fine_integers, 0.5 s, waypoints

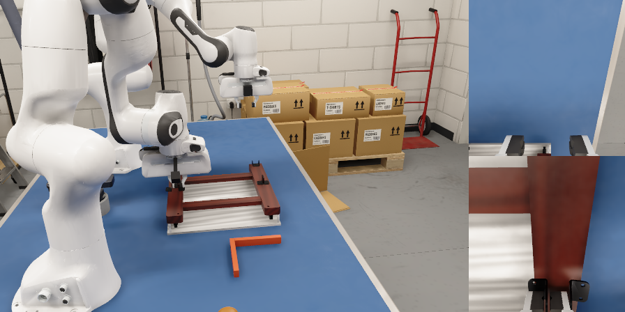R 263 -10 76, 0 1 -100, -100 1 0, 5. L 530 390 198, 0 0 -100, 100 0 0, 41. Camera 319 -1138 618, 9 92 -38, 99 -11 -3
26333,-965,7600,-22036,22202,111,549,52994,39049,19801,22261,22150,5,4114

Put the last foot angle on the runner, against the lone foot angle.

26287,-1008,8809,-22025,22210,88,778,52995,39043,19792,22258,22154,3,4114
